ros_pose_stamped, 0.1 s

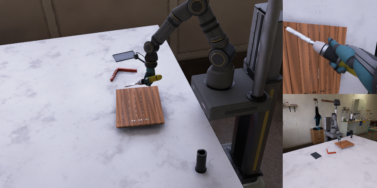R 426 -90 863, 57 57 -59, -53 -29 -80, 0, tips 57 80 65, 18 26 64, 4 24 53. Base. Camera 614 1220 1802, -10 -80 -59, -98 17 -6
pose: {position: {x: 0.4261, y: -0.0899, z: 0.8634}, orientation: {x: -0.790, y: 0.413, z: -0.138, w: 0.431}}
gripper: {position: 0.0000}
thumb: {thumb_x: 0.0571, thumb_y: 0.0797, thumb_z: 0.0651}
index: {index_x: 0.0179, index_y: 0.0259, index_z: 0.0643}
middle: {middle_x: 0.0040, middle_y: 0.0237, middle_z: 0.0525}
base: {forward: 0.0000, left: 0.0000, turn_left: 0.000}

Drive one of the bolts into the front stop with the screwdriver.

pose: {position: {x: 0.4129, y: -0.0293, z: 0.8812}, orientation: {x: -0.763, y: 0.461, z: -0.089, w: 0.444}}
thumb: {thumb_x: 0.0545, thumb_y: 0.0803, thumb_z: 0.0666}
index: {index_x: 0.0175, index_y: 0.0254, index_z: 0.0581}
middle: {middle_x: 0.0044, middle_y: 0.0266, middle_z: 0.0489}
base: {forward: 0.0000, left: 0.0001, turn_left: 0.000}
